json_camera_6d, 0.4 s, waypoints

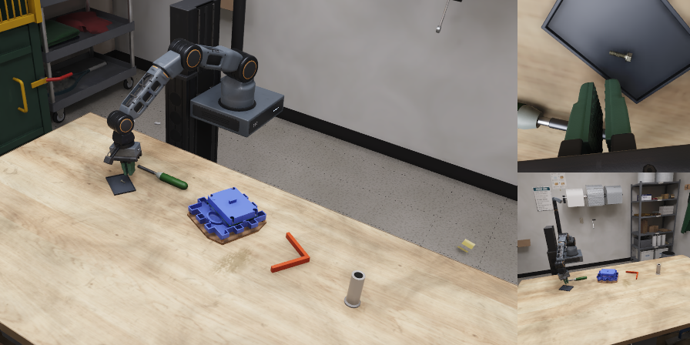R -463 -9 2056, 4 86 51, -98 -6 19, 7. Base. Camera 1964, 8 -83 -55
{"arm": {"position": [-0.463, -0.009, 2.056], "rotation": [-0.191, 0.506, -0.841, -0.981, -0.061, 0.186], "gripper": 0.007}, "base": [0.000, 0.000, 0.000]}

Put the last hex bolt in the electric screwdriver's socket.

{"arm": {"position": [-0.467, -0.012, 2.058], "rotation": [0.341, 0.437, -0.832, -0.937, 0.233, -0.261], "gripper": 0.008}, "base": [-0.001, 0.000, 0.000]}
